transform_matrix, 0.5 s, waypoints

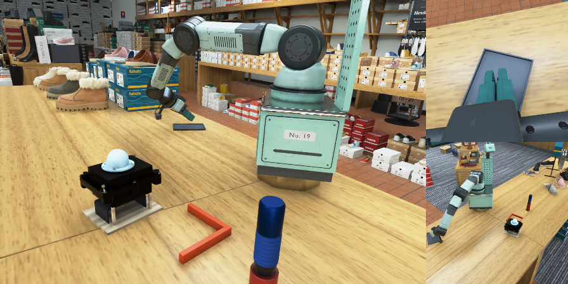R 426 -424 53, -53 -56 -64, -72 69 0, 6. Camera 81 870 389, 17 -93 -32, -98 -19 4
matrix: -0.443 -0.723 -0.530 0.426 -0.463 0.691 -0.555 -0.424 0.768 0.000 -0.641 0.053; gripper: 0.006

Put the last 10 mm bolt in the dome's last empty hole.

matrix: -0.443 -0.722 -0.532 0.426 -0.463 0.692 -0.554 -0.424 0.768 0.001 -0.640 0.074; gripper: 0.003
